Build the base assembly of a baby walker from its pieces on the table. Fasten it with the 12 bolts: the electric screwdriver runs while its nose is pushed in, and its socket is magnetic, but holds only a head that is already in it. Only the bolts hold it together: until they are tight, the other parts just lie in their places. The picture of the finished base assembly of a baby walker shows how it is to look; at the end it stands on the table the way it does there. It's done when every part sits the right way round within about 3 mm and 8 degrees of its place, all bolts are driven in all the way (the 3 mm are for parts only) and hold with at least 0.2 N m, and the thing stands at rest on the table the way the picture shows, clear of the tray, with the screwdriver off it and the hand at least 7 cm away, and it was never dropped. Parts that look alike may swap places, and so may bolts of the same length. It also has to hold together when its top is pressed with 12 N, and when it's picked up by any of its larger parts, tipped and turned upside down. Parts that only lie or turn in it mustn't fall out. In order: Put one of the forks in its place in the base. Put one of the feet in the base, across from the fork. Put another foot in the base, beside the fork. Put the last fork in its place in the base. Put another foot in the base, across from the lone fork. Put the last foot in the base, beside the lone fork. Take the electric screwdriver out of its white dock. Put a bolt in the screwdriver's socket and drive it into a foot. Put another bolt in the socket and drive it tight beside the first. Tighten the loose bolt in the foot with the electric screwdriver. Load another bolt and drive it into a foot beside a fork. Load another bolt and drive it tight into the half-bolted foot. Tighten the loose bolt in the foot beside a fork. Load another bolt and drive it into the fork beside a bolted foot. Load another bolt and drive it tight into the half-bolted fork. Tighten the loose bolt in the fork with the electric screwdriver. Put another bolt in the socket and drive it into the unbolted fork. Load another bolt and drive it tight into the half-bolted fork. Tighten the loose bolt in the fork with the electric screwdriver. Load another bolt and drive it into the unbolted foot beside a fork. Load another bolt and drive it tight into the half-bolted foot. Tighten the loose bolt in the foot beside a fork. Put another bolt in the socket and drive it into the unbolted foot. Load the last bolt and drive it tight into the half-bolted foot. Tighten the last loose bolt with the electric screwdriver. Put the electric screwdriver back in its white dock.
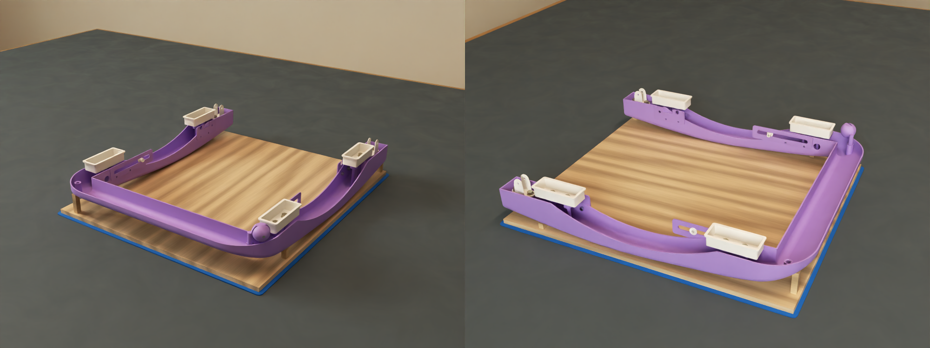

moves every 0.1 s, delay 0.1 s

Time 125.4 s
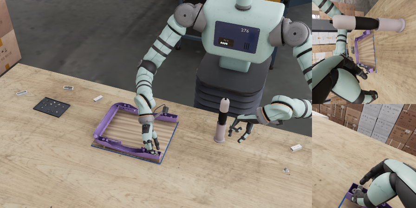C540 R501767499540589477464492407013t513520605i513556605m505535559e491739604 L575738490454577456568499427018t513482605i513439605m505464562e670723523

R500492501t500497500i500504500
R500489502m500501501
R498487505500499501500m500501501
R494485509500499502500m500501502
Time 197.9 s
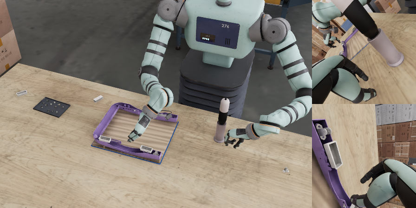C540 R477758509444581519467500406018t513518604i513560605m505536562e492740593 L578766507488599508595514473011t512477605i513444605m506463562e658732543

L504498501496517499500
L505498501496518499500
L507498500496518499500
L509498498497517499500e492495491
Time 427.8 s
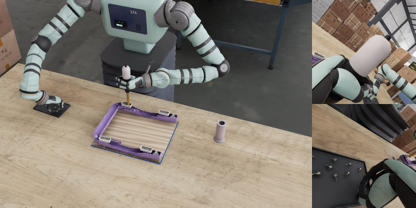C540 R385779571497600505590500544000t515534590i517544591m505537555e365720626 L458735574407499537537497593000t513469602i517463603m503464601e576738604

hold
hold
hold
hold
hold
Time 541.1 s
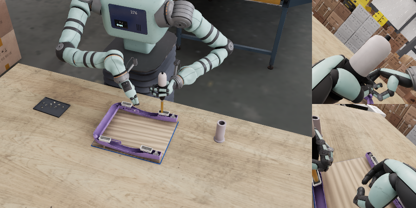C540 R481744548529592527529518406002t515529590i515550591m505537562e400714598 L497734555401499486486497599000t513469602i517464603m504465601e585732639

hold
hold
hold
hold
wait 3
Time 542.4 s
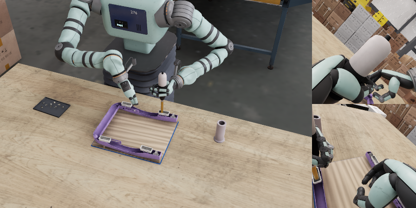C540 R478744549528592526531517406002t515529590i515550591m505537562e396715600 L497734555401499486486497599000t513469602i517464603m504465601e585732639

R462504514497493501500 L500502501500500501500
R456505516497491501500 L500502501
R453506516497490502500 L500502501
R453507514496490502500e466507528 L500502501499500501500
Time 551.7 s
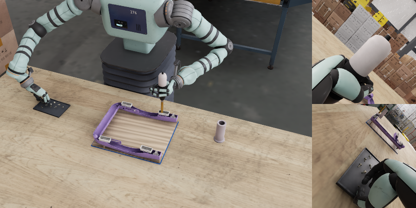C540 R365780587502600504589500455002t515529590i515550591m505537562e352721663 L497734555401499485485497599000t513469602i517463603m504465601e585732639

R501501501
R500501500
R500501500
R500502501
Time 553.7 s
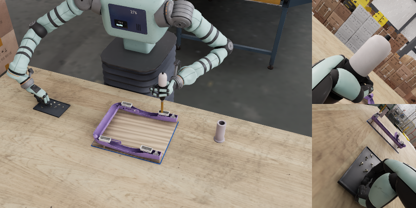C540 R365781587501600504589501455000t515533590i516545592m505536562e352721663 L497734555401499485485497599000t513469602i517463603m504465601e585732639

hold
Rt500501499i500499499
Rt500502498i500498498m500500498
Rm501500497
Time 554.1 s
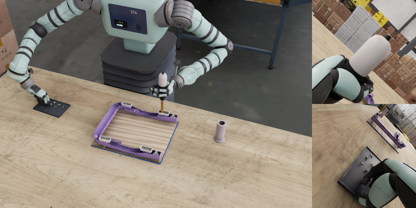C540 R366781587502600504589500455000t515534591i516544592m505537562e352721663 L497734555401499485485497599000t513469602i517463603m504465601e585732639

hold
Rm500500497
hold
Rm500500497
hold
Rm500500498
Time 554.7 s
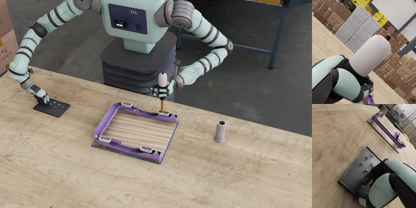C540 R366781587502600504589500455000t515534590i516544591m506537556e352721663 L497734555401499485485497599000t513469602i517463603m504465601e585732639

Lt506483494
R500500501
hold
R500499501
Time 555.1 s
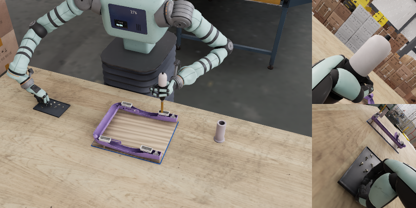C540 R366781587502600504589500455000t515534590i516545591m505537555e352721663 L497734555401499485485497599000t513469602i517463603m504465601e585732639

R500498501
R500497501
R500495501t501502499
R501493501
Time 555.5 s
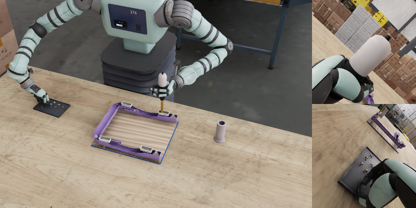C540 R365780587502600504589500455000t515534590i516545591m505537555e352721663 L497734555401499485485497599000t513469602i517463603m504465601e585732639

R501494501
hold
Rt500503499
hold
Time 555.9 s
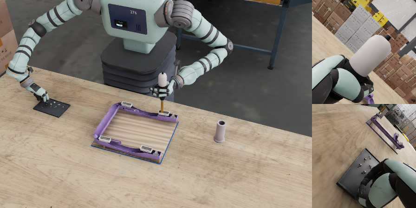C540 R365779587502600504589500455000t515534590i516544591m505537555e352720663 L497734555401499485485497599000t513469602i517463603m504465601e585732639

hold
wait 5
Rt501503498i501496498
R501498500t501507496i501493496
R501497501t501511493i502489493m500501499
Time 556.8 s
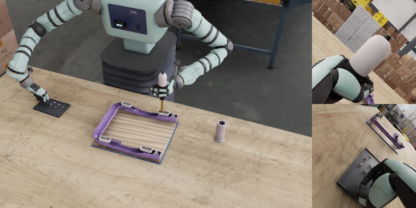C540 R365779587502600504589500455000t515534590i516544591m505537555e352720663 L497734555401499485485497599000t513469602i517463603m504465601e585732639

R500497501m500501498
R500497501
Rt502512493
R501497500m500500499
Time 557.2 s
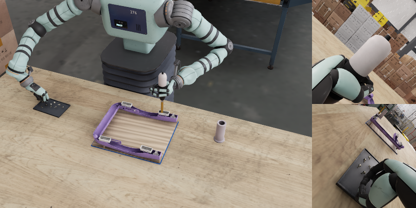C540 R365778587502600504589500455000t515534590i516544591m505538554e352720663 L497734555401499485485497599000t513469602i517463603m504465601e585732639

R501496500
R501495501
R501495501
hold
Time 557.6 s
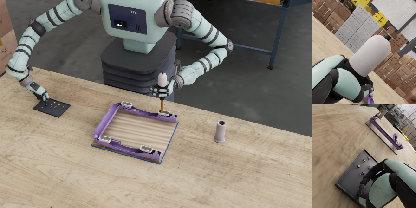C540 R366777587502600504589500455000t515534590i516544592m505538553e351719663 L497734555401499485485497599000t513469602i517463603m504465601e585732639

hold
R500498501
hold
hold
hold
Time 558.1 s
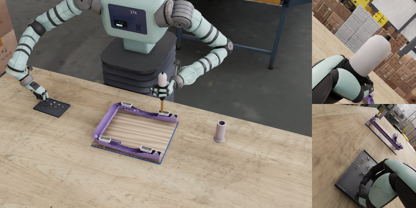C540 R365777587502600504589500455000t515534590i516544592m505538553e351719664 L497734555401499485485497599000t513469602i517463603m504465601e585732639

hold
hold
hold
Lt505482493
hold
hold
hold
hold
Lt505483494
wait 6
R501498500
R502497500 L501498501
R503497500500499500500 L501497501
R508495499498498500500 L500494501
R514493499497496501500 L500491501
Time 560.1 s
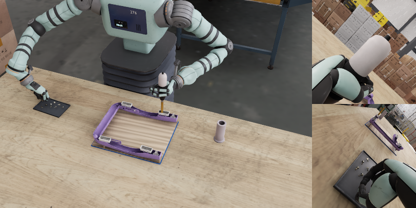C540 R366776587502600504590500456000t515534590i516544592m505538553e351719663 L497734555401499485485497599000t513469602i517463603m504465601e585732639

R521491498496494501500 L500488502500500499500
R527491497494493501500 L498487502
R531494496493492502500 L491487499503501500500
R532496495493491502500 L483487496506502500500e500505476
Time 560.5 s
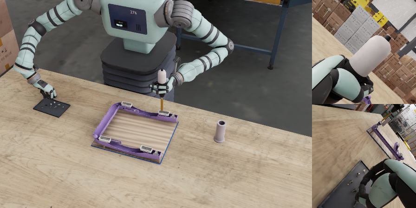C540 R376773585500600496594499465000t515534590i516544592m505538553e351720664 L496730556401499486486496599000t513469602i517463603m504465601e586731639

R532498494494491501500 L472488493509502501500e494511465
R533499493493491501500 L463489491512503501500t506482493
R533500494493491501500 L458492490514504501500
R533502495493491502500 L455495490516505501500
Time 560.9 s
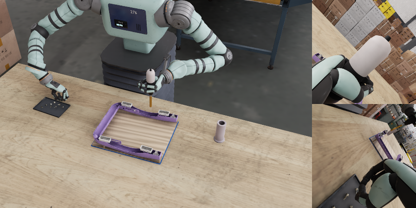C540 R391773582498599486598499478000t515534590i516544592m505538553e354724661 L482726552401498490490480598000t513469602i517463603m504465601e582736624

R532503495493491502500 L454500491516505501500
R531505495493491501500 L453505492516504501500
R529506495494491501500e515517491 L452510492516504501500
R527507496494492501500 L452513491516505501500
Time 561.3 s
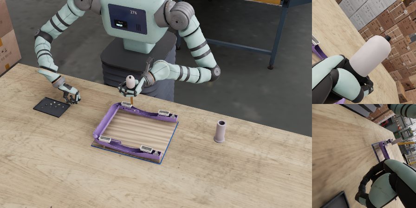C540 R405775579498597476600500492000t515534590i516544592m505538553e359729658 L461727547400496495497457590000t513469602i517463603m504465601e567745605

R522509497495494501500 L454514490516505501500e461506469
R516509498497496501500 L454514491516504502500
R509507499498498500500 L455514491516504501500e462500475
R504505500499499500500 L456513491516504501500
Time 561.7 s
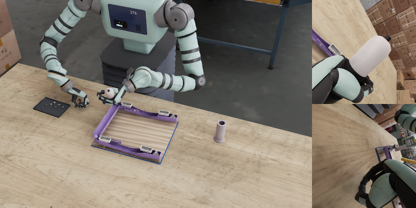C540 R413780577499595470600501500000t515534590i516544592m505538553e365735655 L440735543400493502506437577000t513469602i517463603m504465601e548749593

R502503501 L456515491516504501500
R501501501 L457519492515504501500
L459524492514504501500
L461528493514503501500e468490483
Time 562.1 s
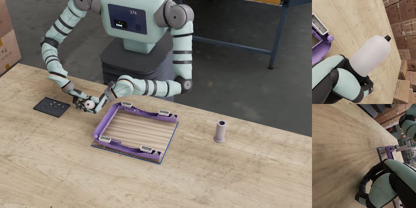C540 R414781576499595470600501501000t515534590i516544592m505538553e366736655 L420743539401489506513421560000t513469602i517463603m504465601e532748584

L464529494513503501500
L468527495511503501500
L475522498509502500500
L483516503506501500500
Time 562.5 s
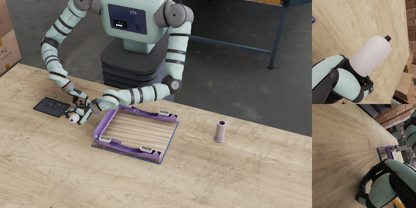C540 R414781576499595470600501501000t515534590i516544592m505538553e366736655 L405756536402485509518412544000t513469602i517463603m504465601e519743578

R501501501 L491510506503500499500
L497506507502500499500
L500503506
L501500504
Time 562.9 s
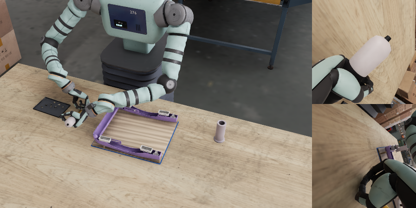C540 R414781576499595470600501501000t515534590i516544591m505538553e366736655 L401760539402484509518410539000t513469602i517463603m504465601e514742578

hold
hold
hold
hold
L501498501
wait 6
Rt503512492
hold
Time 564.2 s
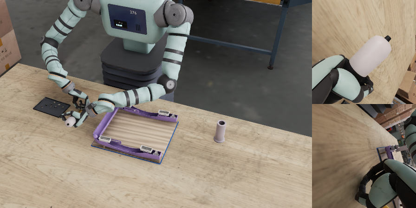C540 R414781576499595470600501501000t515534590i516544591m505538553e366736655 L401761539402484509518410539000t513469602i517463603m504465601e514743579

Ri502490494
hold
Ri502490494
hold
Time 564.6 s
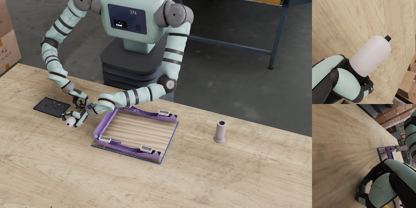C540 R414781577499595470600501501000t516534590i516544591m505538553e366736655 L401761540402484509518410539000t513469602i517463603m504465601e514743579

hold
hold
Rt502512492
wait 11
Rt501512492 Lt507483493
L501498501
L501499503
L501500506
L500501508
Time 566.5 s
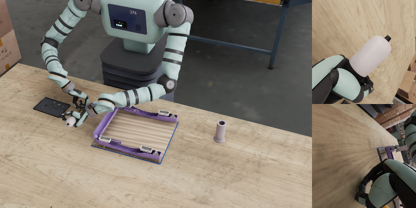C540 R414781577499595470600501501000t516534590i516544591m505538553e366736655 L401761540402484509518410539000t513469602i517463603m504465601e514743579

L500501510
L500501509
R500499501 L500501506
L501499504
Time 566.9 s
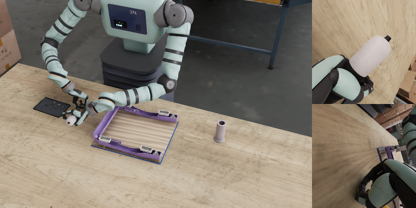C540 R414781577499595470600501501000t516534590i516544591m505538553e366736655 L401762544402484509518410539000t513469602i517463603m504465601e514745582

L501498503
L501499504
L501499505
L501500505
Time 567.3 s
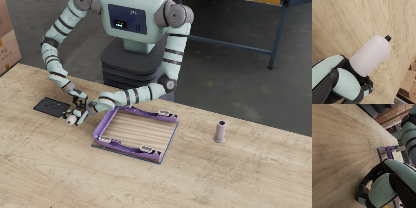C540 R413781577499595470600501501000t516534590i516544591m505538553e366736655 L401763545402484509518410539000t513469602i517463603m504465601e514745583

L501500505
L501500506
L501500506
L501500506500499500500
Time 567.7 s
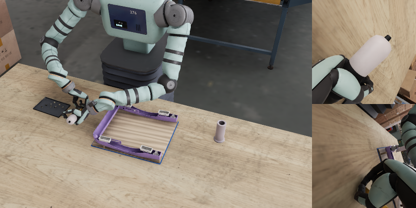C540 R414781577499595470600501501000t517534590i516544591m505538553e366736655 L401763546402484510518410540000t513469602i517463603m504465601e514746584

hold
R500500499 L500499504
hold
hold
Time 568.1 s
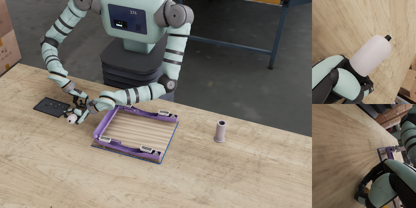C540 R414781577499595470600501501000t517534590i516544591m505538553e366736655 L401763547402485510518410540000t513469602i517463603m504465601e514746584

R500500498 L501499502
L501499500t506483494
L501499499
hold
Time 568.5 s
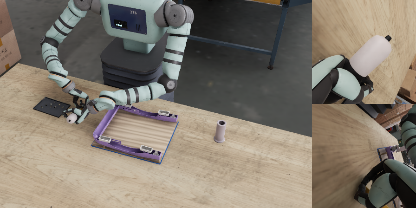C540 R414781577499595470600501501000t516534590i516544591m505538553e366736655 L401763547402485510518410540000t513469602i517463603m504465601e514746584

Rt500512493 L500499500t506482493
hold
L501499501
hold
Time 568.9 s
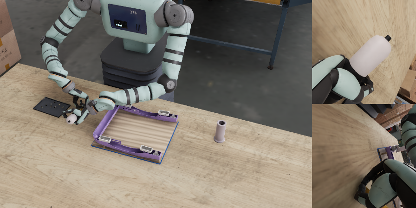C540 R414781577499595470600501501000t516534590i516544591m505538553e366736655 L401763546402484510518410540000t513469602i517463603m504465601e514746584

L501499501
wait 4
Rt500509494i502492496
Rt500503498i501497499
Rt500499500i500501500
Rt500499500
Rt500498500i500502500
Rt499497501i499503501
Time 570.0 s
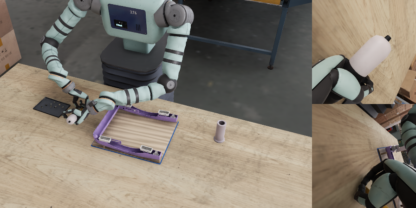C540 R414781577499595470600501501000t517533589i516544590m505538553e366736655 L401763546402484510518410540000t513469602i517463603m504465601e514746584

Rt500496501i499504501
Rt500495501i499505502
hold
Rt500496501i499505502
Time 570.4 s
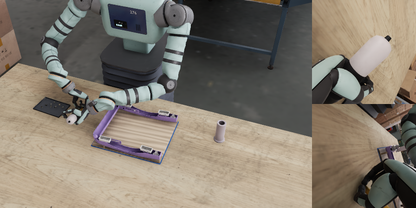C540 R414782577499595470600501501000t516531589i516546590m505538553e366736655 L401763546402484510518410540000t513469602i517463603m504465601e514746584

Rt500497501
Rt500497501
Ri499504502
hold
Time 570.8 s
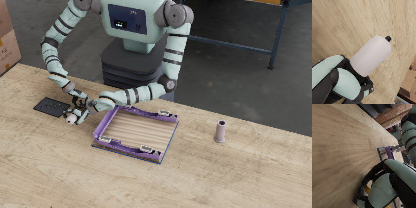C540 R413782577499595470600501501002t516528589i516548590m505538553e366736655 L401763546402484510518410540000t513469602i517463603m504465601e514746584

Li497521486
R501498500t500499501
R501497501
R501494502t500500501i499503502
R501491502t500501501
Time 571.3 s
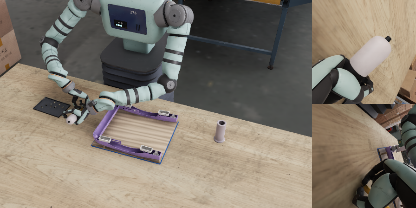C540 R414781577499595470600501501005t516527590i515551592m505538553e365736655 L401764546402485510518410540000t513469602i517463603m504465601e514746584

R501492502t500502500i500499500m500499503
R500495502t499501500m500500505
R500497502m500500505
Rm500500505
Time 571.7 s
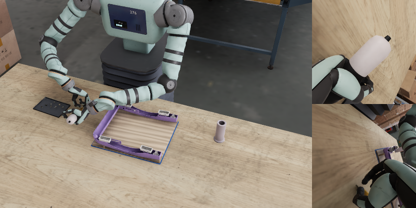C540 R413779578499595470600501501003t516529591i515551592m505537556e364735655 L401763546402484509518410540000t513469602i517463603m504465601e514746584

Rm500499504
Rm500499503
Rm500500502
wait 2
Rm500500501
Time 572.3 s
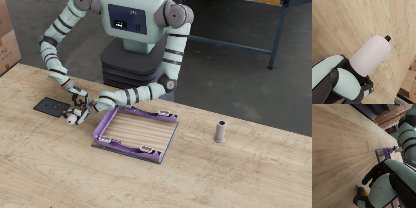C540 R413779578499595470600501501002t515529591i515551592m505536562e364735656 L401763546402484509518410540000t513469602i517463603m504465601e514746584

hold
Lt505482493
hold
hold
hold
hold
hold
hold
hold
Lt506482493
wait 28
R502496501 L501497500
R504492500500501500500 L501496498
R508488499502503499500 L503493495498500499500
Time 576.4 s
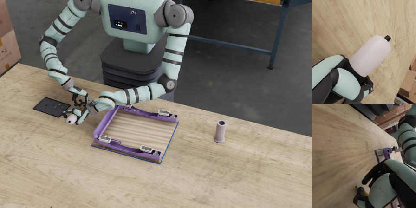C540 R414778578499595470600501500002t515529591i515551592m505536562e364735656 L401763546402484509518410540000t513469602i517463603m504465601e514746584

R512485497503505498500 L506489492497499499500
R517481494505508497500 L512483488495498499500
R522477491506511497500 L518477484492498499500
R524477489507512496500 L525472481489497498500
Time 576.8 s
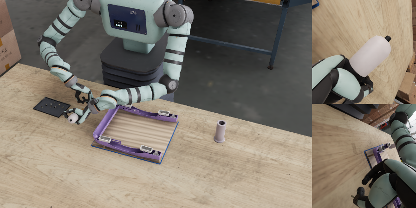C540 R419771576500597476600498490002t515529591i515551592m505536562e364734652 L404758541401486508516412546000t513469602i517463603m504465601e516746583

R525477488508512495500 L530469480487496498500
R526478488508512496500e510499476 L534469482487496498500e526497493
R526480489507512496500 L537471486486496498500
R526483489507512495500 L541474493485496498500
